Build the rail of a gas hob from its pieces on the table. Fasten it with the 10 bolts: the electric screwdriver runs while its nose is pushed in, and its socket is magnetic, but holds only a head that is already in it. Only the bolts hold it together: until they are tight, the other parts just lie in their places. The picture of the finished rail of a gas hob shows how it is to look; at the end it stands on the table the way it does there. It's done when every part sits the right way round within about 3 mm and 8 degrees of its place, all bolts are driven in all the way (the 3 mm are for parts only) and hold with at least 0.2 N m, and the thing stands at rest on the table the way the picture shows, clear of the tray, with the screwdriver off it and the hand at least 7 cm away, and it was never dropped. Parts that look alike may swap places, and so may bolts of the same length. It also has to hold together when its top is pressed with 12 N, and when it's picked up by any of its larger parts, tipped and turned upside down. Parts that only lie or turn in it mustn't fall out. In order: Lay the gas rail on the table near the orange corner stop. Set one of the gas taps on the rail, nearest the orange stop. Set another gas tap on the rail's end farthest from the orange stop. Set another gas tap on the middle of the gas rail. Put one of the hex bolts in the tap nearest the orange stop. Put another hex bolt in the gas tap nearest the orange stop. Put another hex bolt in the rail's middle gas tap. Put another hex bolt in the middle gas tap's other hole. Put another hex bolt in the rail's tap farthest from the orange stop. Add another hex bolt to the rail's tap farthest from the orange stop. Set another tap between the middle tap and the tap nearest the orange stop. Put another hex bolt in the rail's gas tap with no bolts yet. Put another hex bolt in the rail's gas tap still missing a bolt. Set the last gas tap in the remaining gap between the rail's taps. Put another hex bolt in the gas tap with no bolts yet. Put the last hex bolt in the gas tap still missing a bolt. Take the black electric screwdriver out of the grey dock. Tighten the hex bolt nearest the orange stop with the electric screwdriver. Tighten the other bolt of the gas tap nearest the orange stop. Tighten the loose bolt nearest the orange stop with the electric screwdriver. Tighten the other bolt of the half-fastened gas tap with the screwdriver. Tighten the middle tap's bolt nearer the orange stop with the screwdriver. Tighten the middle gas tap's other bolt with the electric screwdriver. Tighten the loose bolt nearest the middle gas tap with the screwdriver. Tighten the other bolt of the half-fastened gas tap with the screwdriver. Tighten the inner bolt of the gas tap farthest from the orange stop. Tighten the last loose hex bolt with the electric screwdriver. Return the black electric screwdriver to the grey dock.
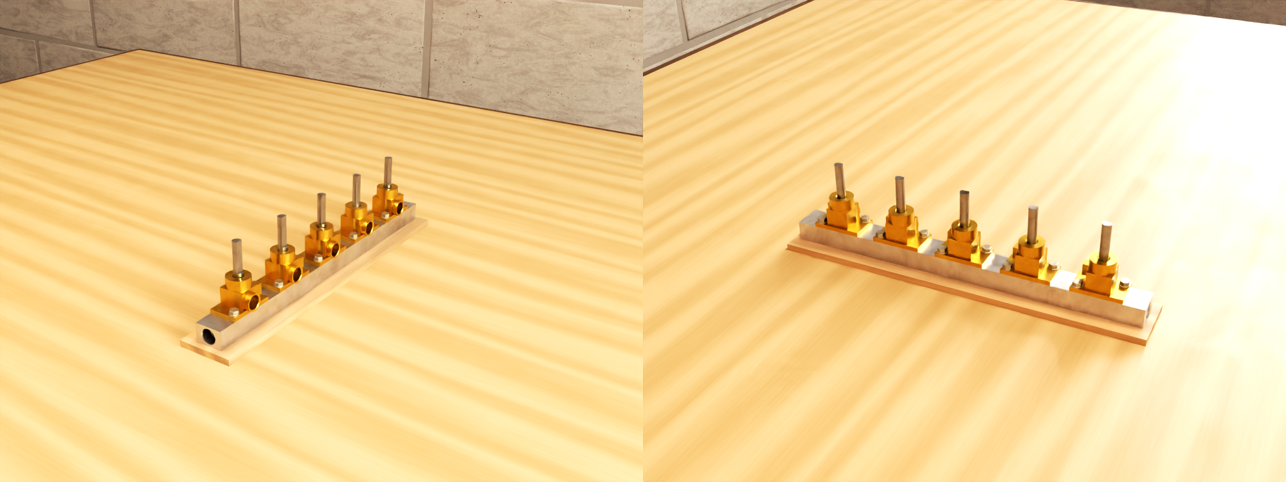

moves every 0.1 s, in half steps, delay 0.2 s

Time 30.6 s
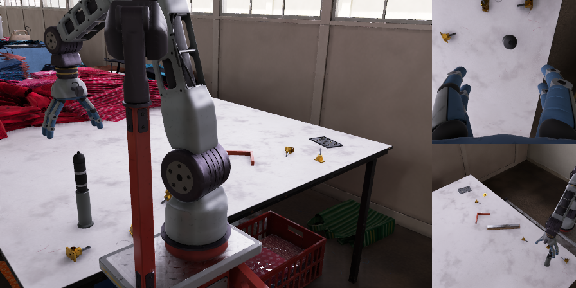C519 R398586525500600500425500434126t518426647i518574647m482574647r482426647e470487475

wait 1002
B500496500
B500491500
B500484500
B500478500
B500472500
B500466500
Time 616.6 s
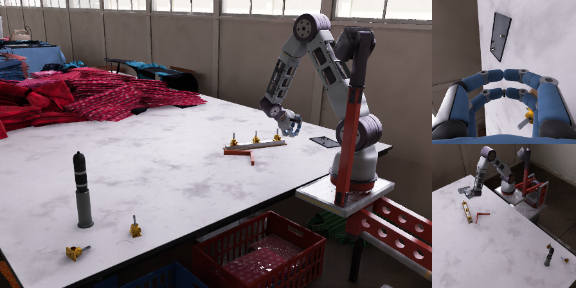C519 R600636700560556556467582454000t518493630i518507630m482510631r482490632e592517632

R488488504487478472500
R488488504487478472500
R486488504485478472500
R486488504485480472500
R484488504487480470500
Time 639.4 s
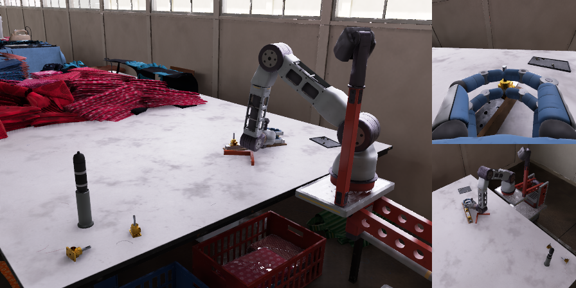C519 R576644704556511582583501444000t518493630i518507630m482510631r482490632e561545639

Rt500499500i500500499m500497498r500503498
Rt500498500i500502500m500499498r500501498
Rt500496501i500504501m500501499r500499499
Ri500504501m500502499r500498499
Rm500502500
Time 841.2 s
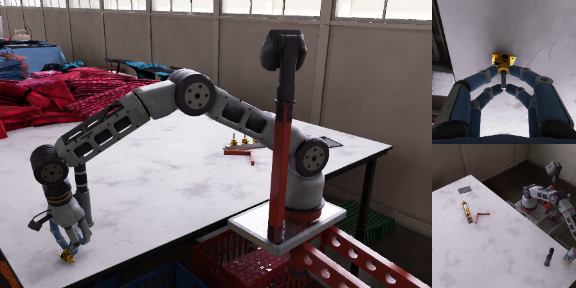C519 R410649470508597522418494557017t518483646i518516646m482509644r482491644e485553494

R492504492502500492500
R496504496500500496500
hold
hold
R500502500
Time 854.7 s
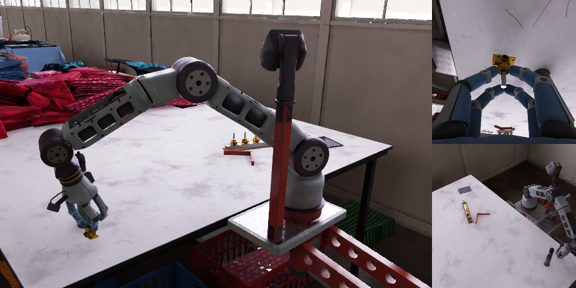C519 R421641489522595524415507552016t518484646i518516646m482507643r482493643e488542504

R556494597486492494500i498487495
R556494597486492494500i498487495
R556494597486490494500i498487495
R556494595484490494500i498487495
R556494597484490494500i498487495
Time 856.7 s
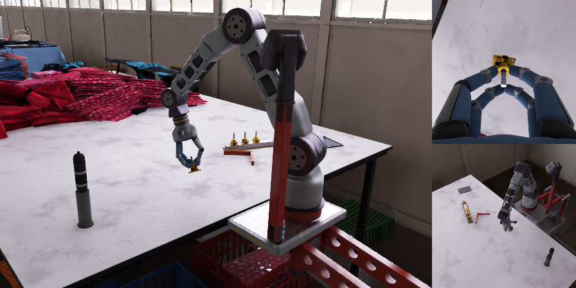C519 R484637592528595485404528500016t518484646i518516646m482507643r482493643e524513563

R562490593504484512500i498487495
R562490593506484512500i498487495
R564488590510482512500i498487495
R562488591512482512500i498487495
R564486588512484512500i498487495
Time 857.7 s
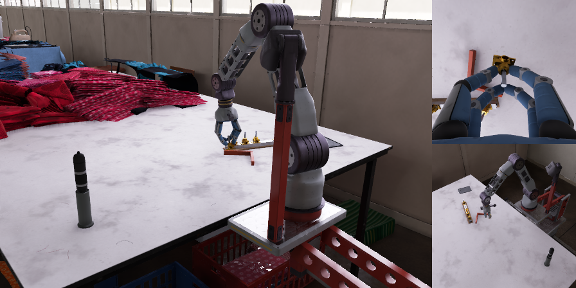C519 R518631641509600503404509472016t518484646i518516646m482507643r482493643e547509575

R566488588516486512500i498487495
R566488590516486512500i498487495
R566488588516486512500i498487495
R566490588514488510500i498487495
R566490588514488510500i498487495
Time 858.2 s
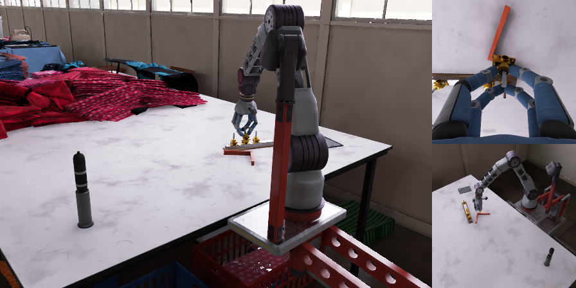C519 R536628665495598517409502460016t518484646i518516646m482507643r482493643e557510581

R564490588514490510500i498487495
R564490590514490508500i498487495
R564496590512490506500i498487495
R560508583510492506500i497487495
R545534561508494504500i497487495
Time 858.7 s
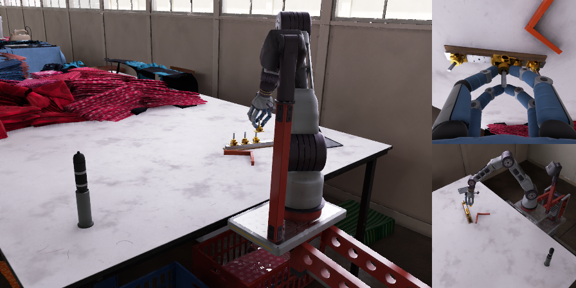C519 R553625690484595528413500450016t518484646i518516646m482507643r482493643e567516592

R529554537506496502500i497487495
R514554516i497487495
R504542504i497487495
R500528498500500500500i497487495
R498520498i497487495
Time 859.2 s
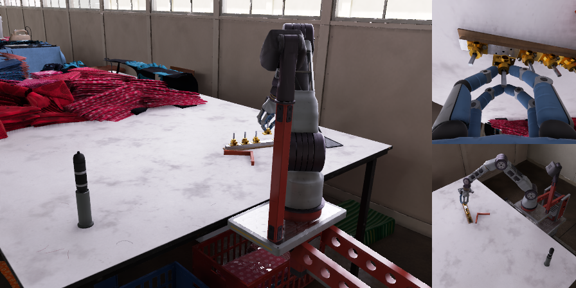C519 R564635704479592532416500445016t518484646i518516646m482507643r482493643e573525604

R500510500i497487495
R500508500i497487495
Ri497487495
Ri497487495
Ri497487495
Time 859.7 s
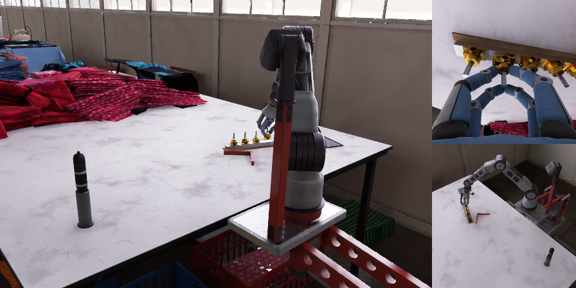C519 R564640704479592532416500445016t518484646i518516646m482507643r482493643e573527606

Ri497487495
Ri497487495
Ri497487495
Ri497487495
Ri497487495
Ri497487495
Ri497487495
Ri497487495
Ri497487495
Ri497487495
Ri497487495
Ri497487495
Ri497487495
Ri497487495
Ri497487495
Ri497487495
Ri497487495
Ri497487495
Ri497487495
Ri497487495
Ri497487495
Ri497487495
Ri497487495
Ri497487495
Ri497487495
Ri497487495
Ri497487495
Ri497487495
Ri497487495
Ri497487495
Ri497487495
Ri497487495
Ri497487495
Ri497487495
Ri497487495
Ri497487495
Ri497487495
Ri497487495
Ri497487495
Ri497487495
Ri497488495
Ri497488495
Ri497487495
Ri497488495
Rt501510496i497488495
Ri496488495
Ri496488495
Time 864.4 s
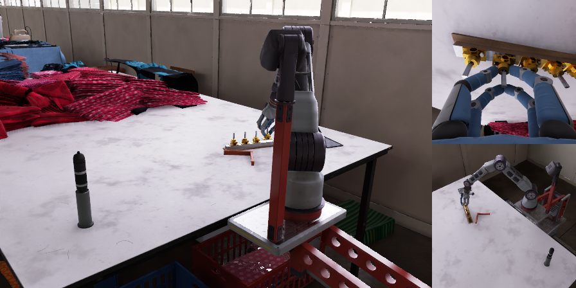C519 R564640704479592532416500445016t518484646i518516646m482507643r482493643e573527606

Ri497487495
Ri497487495
Ri497487495
Ri497487495
Ri497487495
Ri497487495
Ri497487495
Ri497487495
Ri497487495
Ri497487495
Ri498487495
Ri498487495
Ri498487495
Ri498487495
Ri498487495
Ri498487495
Rt499509496i498487495
Ri498487495
Ri498487495
Ri498487495
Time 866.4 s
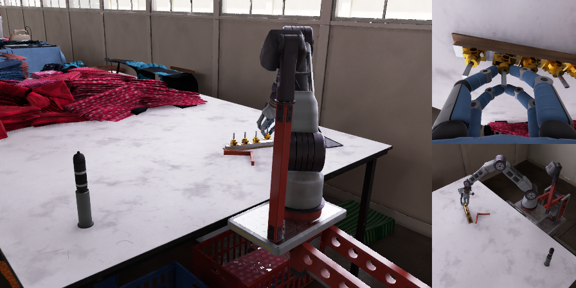C519 R564640704479592532416500445016t519484646i518516646m482507643r482493643e573527606

Ri498487495
Rt500509497i498487495
Ri498487495
Ri498487495
Ri498487495
Ri498487495
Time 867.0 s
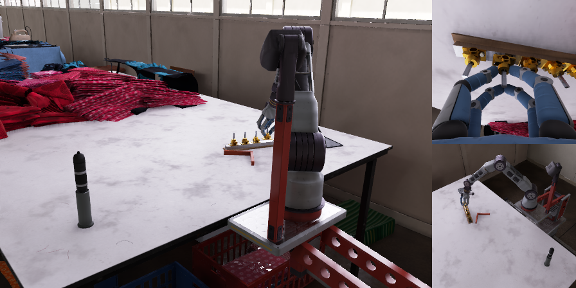C519 R564640704479592532416500445016t518484646i518516646m482507643r482493643e573527606

Ri498487495
Ri498487495
Ri498487495
Ri498487495
Ri498487495
Ri498487495
Ri498487495
Ri498487495
Ri498487495
Ri498487495
Ri498487495
Ri498487495
R500500500i498487495
R500504502498498500500i498487495
R498508504496498500500i498487495
R498510504496498498500i498487495
R498510502496496498500i498487495
Ri498487495
Ri498487495
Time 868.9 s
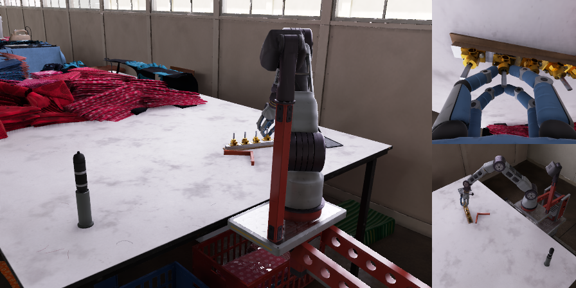C519 R563642704479593529417499444016t518484646i518516646m482507643r482493643e573529608

Ri498487495
Ri498487495
Ri498487495
Ri498487495
Ri498487495
Ri498487495
Ri498487495
Ri498487495
Ri498487495
Ri498487495
Ri498487495
Ri498487495
Ri498487495
Ri498487495
Ri498487495
Ri498487495
Ri498487495
Ri498487495
Ri498487495
Ri498487495
Ri498487495
Ri498487495
Ri498487495
Ri498487495
Ri498487495
Ri498487495
Ri498487495
Ri498487495
Ri498487495
Ri498487495
Ri498487495
Ri498487495
Ri498487495
Ri498487495
Ri498487495
Ri498487495
Ri498487495
Ri498487495
Ri498487495
Ri498487495
Ri498487495
Ri498487495
Ri498487495
Ri498487495
Ri499487495
Ri499487495
Ri499487495
R500502500i499487495
R500506500i499487495
R500506500i499487495
Ri499487495
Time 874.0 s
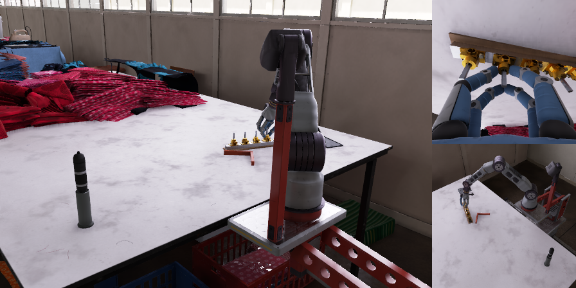C519 R563642704479594529418499443016t518484646i518516646m482507643r482493643e573530609

Rt500509497i499488496m500496499r500504499
Ri499488496
Ri499488496
Rt500505498i499493498m500498499r500502499
Rt500501500i500499500m500500499r500500499
Rt500499500i500500499m500501500r500499500
Rt500497500i500502500m500504501r500496501
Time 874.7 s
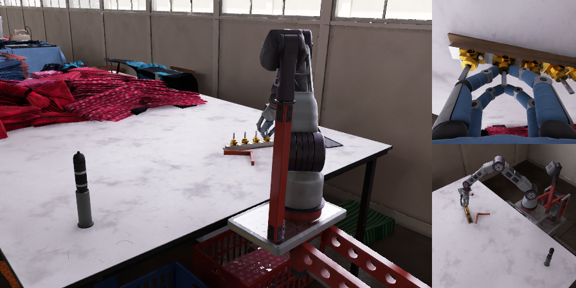C519 R563643704479594529418499443013t518485646i518515646m482506643r482494643e573530609

Rt500497500i500503500m500506501r500494501
Rt500497500i500503500m500506501r500494501
Rt500496500i500505500m500507501r500493501
Rm500507502r500493502
Rm500507502r500493502
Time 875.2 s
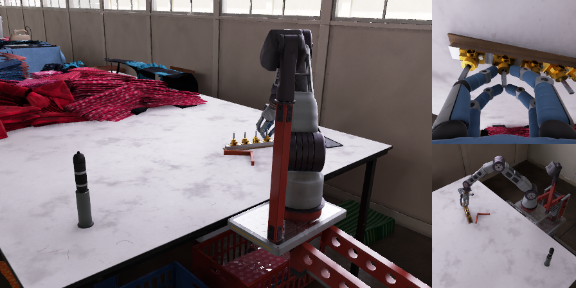C519 R563643704479594529418499443018t518483646i518517646m482510643r482490643e573530609

Rm500506502r500494502
Ri500501501
Rm500503501r500497501
hold
hold
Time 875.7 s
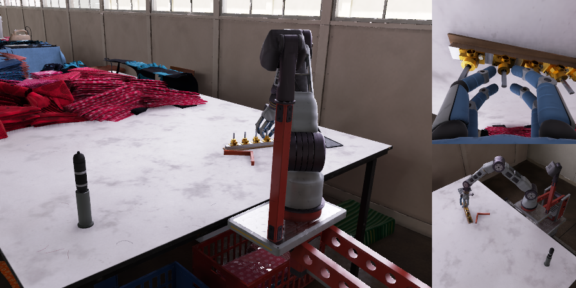C519 R563643704479594529418499443026t518480646i518521647m482520646r482480646e573530609

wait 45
R500492500
R500480500
R500462500
R500450500
R500446500
R500454500
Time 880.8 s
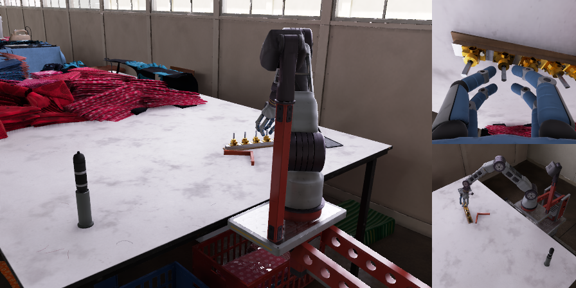C519 R563639704479594529418499443026t518480646i518521647m482521646r482479646e573528607

R500470500
R500490500
hold
hold
hold
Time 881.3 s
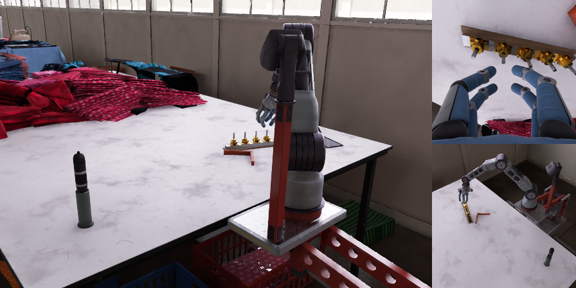C519 R563629704479594529418499443026t518480646i518521647m482521646r482479646e573525604

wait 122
R500498500
R500488500
R500474500
R500466500
R500464500
R500476500
R500490500
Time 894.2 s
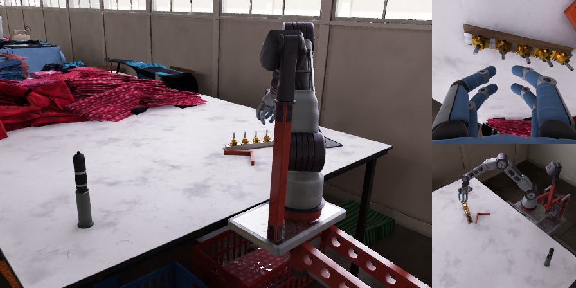C519 R563625704479594529418499443026t518480646i518521647m482521646r482479646e573523602

hold
hold
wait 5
B500496500
B500486500
B500474500
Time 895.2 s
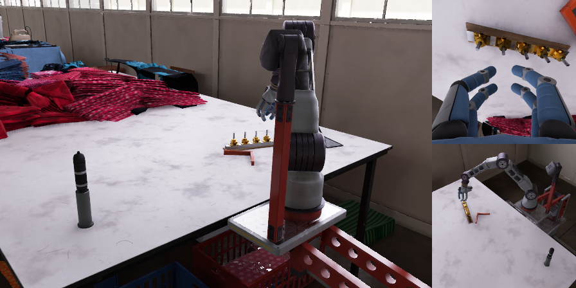C519 R563622704479594529418499443026t518480646i518521647m482521646r482479646e573523601

B500463500
B500454500
B500445500
B500439500
B500435500
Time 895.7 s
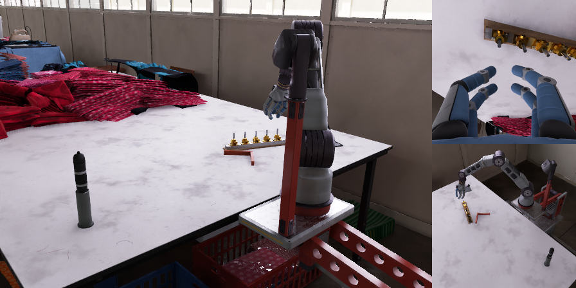C519 R574622714479594529418499443026t518480646i518521647m482521646r482479646e584522611

B499434500
B499434500
B500436500
B500439500
B500446500
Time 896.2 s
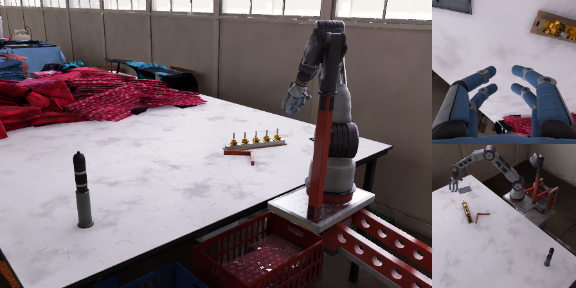C519 R601621737479594529418499443026t518480646i518521647m482521646r482479646e610522633

B500454500
B500464500
B500474500
B500486500
hold
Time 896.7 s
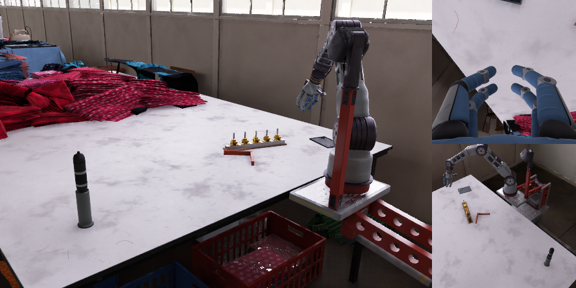C519 R621622755479594529418499443026t518480646i518521647m482521646r482479646e630523651

hold
hold
hold
hold
hold
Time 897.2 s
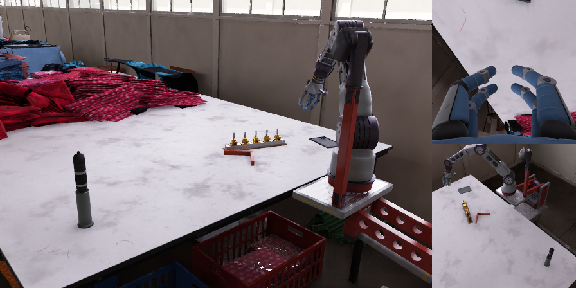C519 R624622757479594529418499443026t518480646i518521647m482521646r482479646e633523654

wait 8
Rt500498501i500501500m500501501r500499501
Rt500489504i500510503m500511503r500489503
Rt500472505i500528504m500529504r500471504
Rt500457502i500540502m500543502r500459502
Rt500461498i500542497m500541498r500459498
Rt500473495i500530495m500529495r500471495
Rt500487496r500484496
